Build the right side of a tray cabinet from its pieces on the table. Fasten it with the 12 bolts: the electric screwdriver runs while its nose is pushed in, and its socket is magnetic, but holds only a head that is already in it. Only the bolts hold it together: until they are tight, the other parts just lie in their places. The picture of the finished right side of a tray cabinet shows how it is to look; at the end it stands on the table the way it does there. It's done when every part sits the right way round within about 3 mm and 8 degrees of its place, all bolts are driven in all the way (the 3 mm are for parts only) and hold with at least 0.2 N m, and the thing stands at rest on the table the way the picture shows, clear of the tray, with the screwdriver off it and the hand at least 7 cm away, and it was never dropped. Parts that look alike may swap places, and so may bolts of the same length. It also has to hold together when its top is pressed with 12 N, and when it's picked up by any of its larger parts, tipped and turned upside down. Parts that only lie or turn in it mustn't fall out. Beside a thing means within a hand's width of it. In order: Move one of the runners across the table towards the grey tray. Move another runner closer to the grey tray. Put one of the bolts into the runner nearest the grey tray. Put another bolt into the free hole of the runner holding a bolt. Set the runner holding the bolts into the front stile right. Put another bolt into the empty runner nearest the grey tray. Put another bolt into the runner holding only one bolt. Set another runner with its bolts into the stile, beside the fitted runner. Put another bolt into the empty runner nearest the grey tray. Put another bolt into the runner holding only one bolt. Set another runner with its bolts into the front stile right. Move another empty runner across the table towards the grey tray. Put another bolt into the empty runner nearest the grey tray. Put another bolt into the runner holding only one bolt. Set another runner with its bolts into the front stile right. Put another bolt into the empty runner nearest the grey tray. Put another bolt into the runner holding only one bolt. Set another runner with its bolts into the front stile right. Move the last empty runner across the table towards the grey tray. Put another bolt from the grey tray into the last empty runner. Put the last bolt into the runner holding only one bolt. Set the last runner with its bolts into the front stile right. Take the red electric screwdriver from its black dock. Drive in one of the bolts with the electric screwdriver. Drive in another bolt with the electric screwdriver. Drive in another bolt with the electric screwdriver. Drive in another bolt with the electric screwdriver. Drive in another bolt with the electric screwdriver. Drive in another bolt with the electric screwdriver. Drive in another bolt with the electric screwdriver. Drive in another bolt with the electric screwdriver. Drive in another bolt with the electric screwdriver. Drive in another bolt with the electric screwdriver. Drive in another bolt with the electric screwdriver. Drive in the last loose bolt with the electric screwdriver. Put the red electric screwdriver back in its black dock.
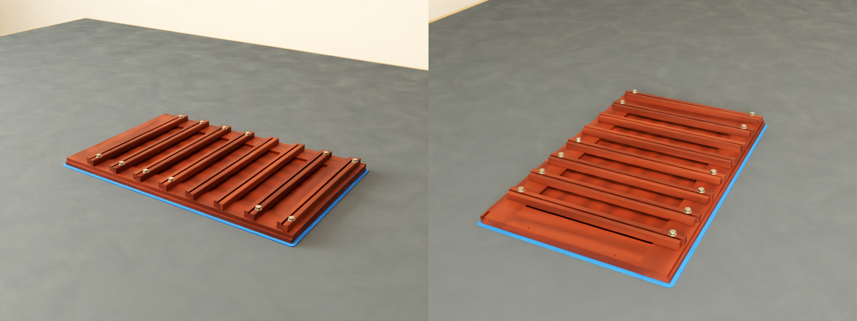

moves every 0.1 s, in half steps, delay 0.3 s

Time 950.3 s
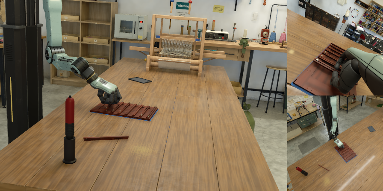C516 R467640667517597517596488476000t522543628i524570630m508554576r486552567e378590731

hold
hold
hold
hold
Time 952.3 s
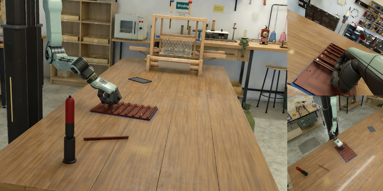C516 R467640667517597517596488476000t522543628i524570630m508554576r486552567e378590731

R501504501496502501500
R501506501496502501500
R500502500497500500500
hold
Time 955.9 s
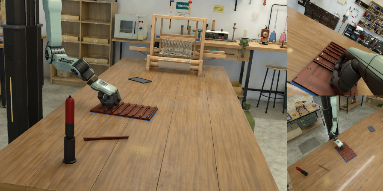C516 R467643667516598515596488475000t523545628i525568630m508554576r486552567e377590731

Rt500502499i500498499
Rt500499500i500501500
hold
Ri500501500
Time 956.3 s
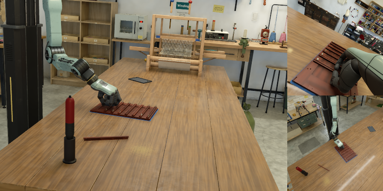C516 R467643667516598515596488475000t523545628i525568630m508554576r486552567e377590731

Rt500498500i500502500
Rt500498500i500502500
Rt500498500i500502500
Rm500499504r500499504
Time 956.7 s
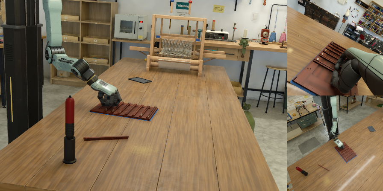C516 R467643667516598515596488475000t523544628i525569630m508554576r486552567e377590731

Rt500498501m500499508r500499506
Rm500498509r500499507
Ri500501501m500500507r500499507
Rm500500506r500499506
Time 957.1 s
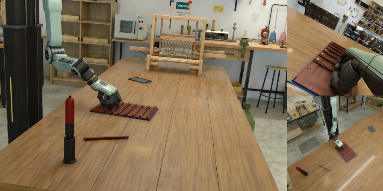C516 R467643667516598515596488475001t523542628i525571630m508553578r486551569e377590731

Ri499501501r500498505
hold
hold
hold
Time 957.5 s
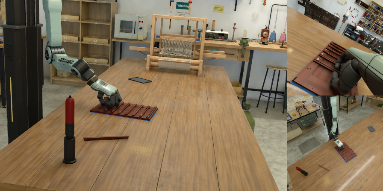C516 R467643667516598515596488475002t523540629i525572631m508552588r486549578e377590731

hold
hold
hold
hold
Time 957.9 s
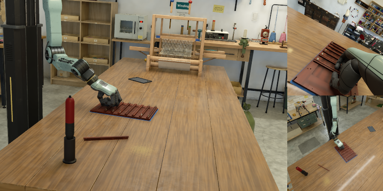C516 R467643667516598515596488475003t523540629i524573631m508552589r486548580e377590731

hold
hold
hold
hold
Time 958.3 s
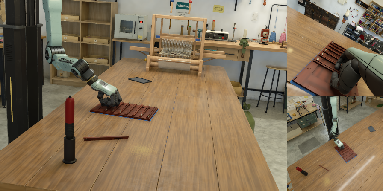C516 R467643667516598515596488475003t523540629i524573631m508552589r486548580e377590731

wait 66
R500498500
R500488500
R500474500
R501452499
R500432500
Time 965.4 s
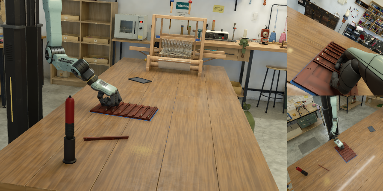C516 R467643667516598515596488476003t523540629i524573631m508552589r486548580e377590731

R500436500
R500456500
R501478499
R501492499
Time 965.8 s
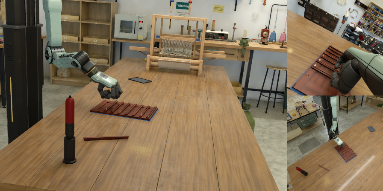C516 R467630667517598514596487475003t523540629i524573631m508552589r486548580e378590731

hold
hold
hold
hold
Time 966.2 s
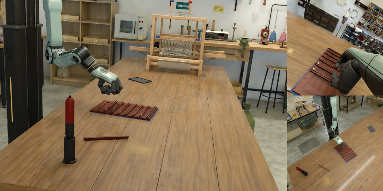C516 R467627667516598515596488476003t523540629i524573631m508552589r486548580e378590730

hold
R501494501
R503480500499500501500
R506458497496498504500
R507434496494496508500
R510418496493494510500
R511410495493496510500
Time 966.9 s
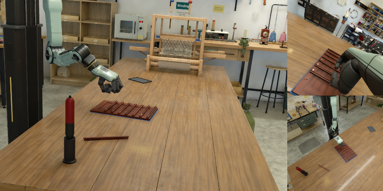C516 R468624667516598514596488476003t523540629i524573631m508552589r486548580e379590730

R509404495493498510500
R507402496493502510500
R507406499493504510500
R507412499493504510500
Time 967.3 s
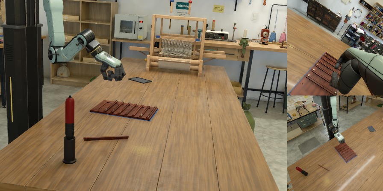C516 R470605666509599508598493479003t523540629i524573631m508552589r486548580e384589724

R504426499494504508500
R503448497497504506500
R501470499
hold
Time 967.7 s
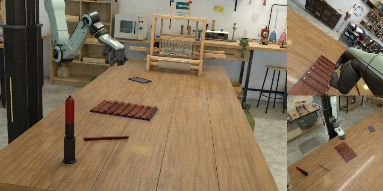C516 R471585665502600502597498477003t523540629i524573631m508552589r486548580e393585716

R501498501500500500500
hold
hold
hold
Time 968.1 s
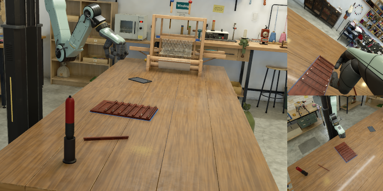C516 R471580665501600501597500475003t523540629i524573631m508552589r486548580e398583712

R499502499
R499510499
R500522500e499520501
R501534501e501536499
R501544501e503546497
R501550499e501552499
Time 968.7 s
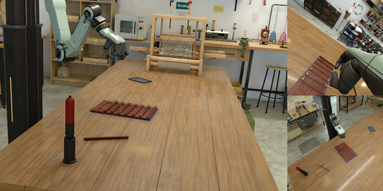C516 R471581664501600501597500475003t523540629i524573631m508552589r486548580e397583712

R499560499e501562499
R499564501e503570497
R499568501e506580494
R500568500e510586490
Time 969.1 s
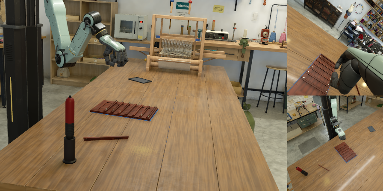C516 R471590665501600501597500475003t523540629i524573631m508552589r486548580e397592713

R500564500e515592483
R500560500e517594481
R499552501e520594478
R499544501e523590475
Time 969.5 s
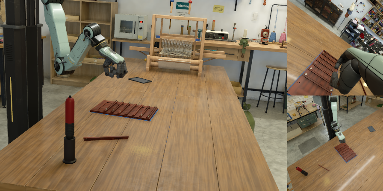C516 R471607664500600501597500475003t523540629i524573631m508552589r486548580e395606715

R499532501e525580474
R499520501e523566475
Re520548478
Re516530482
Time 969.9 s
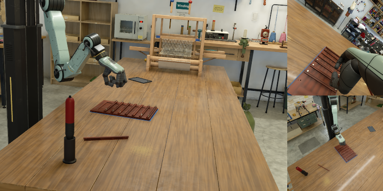C516 R471617664500600501597500475003t523540629i524573631m508552589r486548580e395614715

hold
hold
hold
hold
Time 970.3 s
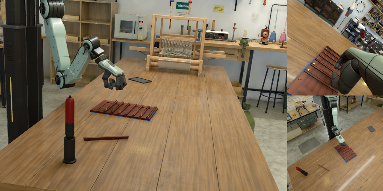C516 R471619665501600501597499475003t523540629i524573631m508552589r486548580e397622712

hold
hold
hold
hold
hold
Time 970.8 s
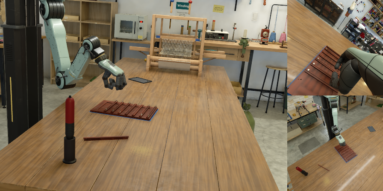C516 R471619665501600501597500475003t523540629i524573631m508552589r486548580e398622712

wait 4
R501498499
R502486496
R502480487500504500500t500498500i500501500
R504488460503514500500i500502500
R507504432506526500500
R509512411506534500500t500497500i500503500
R508516401506536500500t500499500i500501500
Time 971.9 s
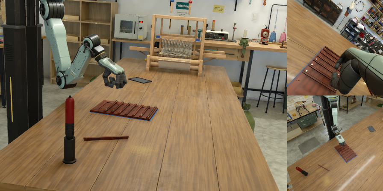C516 R471617661501600502596500471004t523539629i524574631m508552589r486548580e400620709

R507516397503536500500t500496500i499504500
R505516395501536501500t500499500i500501500
R504516397501536501500t500495500i499504499
R503518395500536500500t500498500i500501500
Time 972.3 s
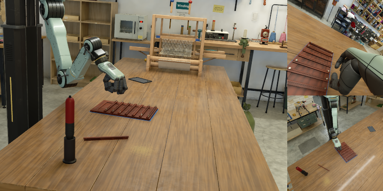C516 R473620640501600507585503447008t522537629i524576631m508552589r486548580e403616700

R500520395497534500500t500495500i499504499
R498518397496534501500t500498500i500502500
R497516398496534501500t500495500i499505500
R497516398496532501500t500496500i500504500
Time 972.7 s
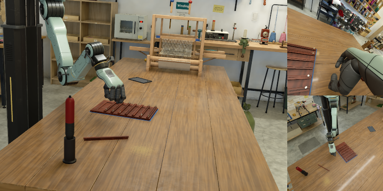C516 R474623620502600509570505429013t522533629i523579631m508552589r486548580e406611693

R495518397493530501500
R497518398491530503500
R494516401491530503500i500501500
R492514405491526503500
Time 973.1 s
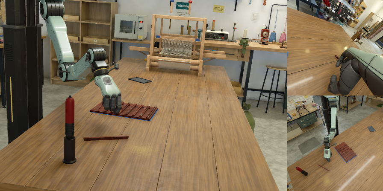C516 R474627597502600508551506414020t522528629i523584630m508552589r486548580e409604684

R492520416491522503500
R493528432493518501500
R495534460493512501500
R498534486494504500500
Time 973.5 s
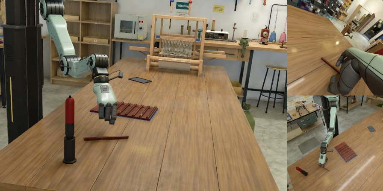C516 R472631575501600504532503405022t522528629i523585630m508552589r486548580e413592673

R501522499
hold
hold
hold
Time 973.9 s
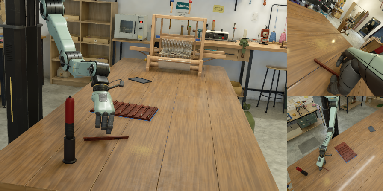C516 R472638568500600501525501403022t522528629i523585630m508552589r486548580e415586669

hold
hold
hold
hold
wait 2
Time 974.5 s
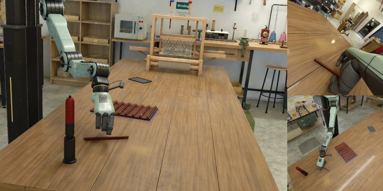C516 R472638568501600500525500403022t522528629i523585630m508552589r486548580e415587669

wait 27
R499506499
R497516497
R497522497
R497522500
R497516503499502499500
R497510508
R498506513
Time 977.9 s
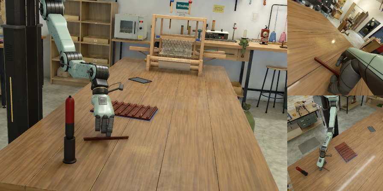C516 R471642567501600501525500403022t522528629i523585630m508552589r486548580e414587669

R497502514
R495500515
R497500517
R498498513
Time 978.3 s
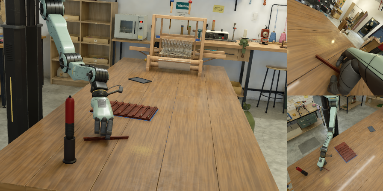C516 R471644569501600500525500403022t522528629i523585630m508552589r486548580e414589671

R498490504
R502488496t500504500i500497500
R503488486t500501500i500499500
R505492482t500503499i500497499m500500498r500501498
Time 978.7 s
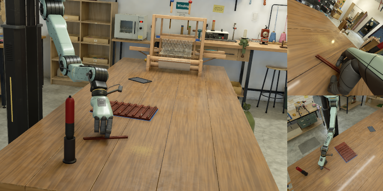C516 R470643572501600500525499403022t522528629i523585630m508552589r486548580e412593674

R505494482t500505498i500495498m500500496r500500496
R502496487t501506498i501494498
Rm500500496r500500496
R500500500t500504500i500497500m500500496r500500497
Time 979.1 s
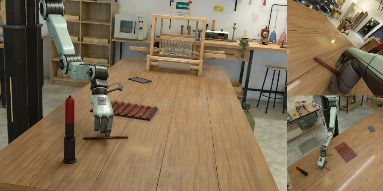C516 R471641569501600500525500403019t522530629i523583630m508552589r486548579e413590671

Rt500503500i500497500m500500496r500500497
Rt500503500i500497500m500500496r500501497
Rt500503500i500497500m500500496r500501497
Rt500504500i500497500m500500496r500501497
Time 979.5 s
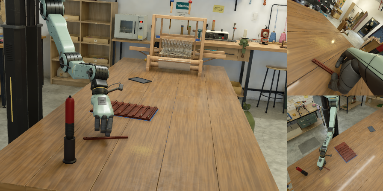C516 R471641568501600500525500403010t523536627i524577628m508552583r486548574e414588670

Ri501497500m500501497r500501497
Rt499497502i499502502m500500504r500500503
Rm500500512r500499510
hold
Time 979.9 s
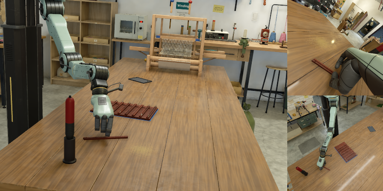C516 R471641568501600500525500403004t523540627i524574628m508552578r486549571e414588670

Rt500498500
Rr500500502
hold
hold
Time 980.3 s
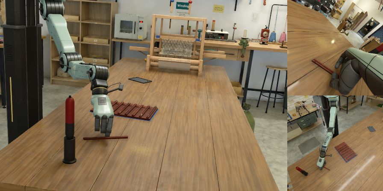C516 R471641568501600500525500403007t522538629i524576630m508552587r486549578e414588670

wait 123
R500502500500500497500
R499506499503498489500
R499512499506498483500
R499516499505500482500
R503520500503500486500
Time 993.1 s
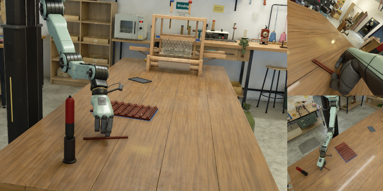C516 R471641568505600501525500403008t522537628i523576631m508553589r486549580e413588670

R503520500
R500516500
hold
hold
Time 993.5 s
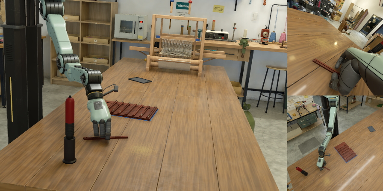C516 R472645568514599504525500403008t522537628i523576631m508553589r486549580e410590669

Ri500501500
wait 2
Rt500501501i500499501
Rt500500501i500500501
Rt500502499i500498499m500500499r500500499
Rt500505498i501495498m500500496r500500496
Rt500507497i501494497
Rm500500496r500500496
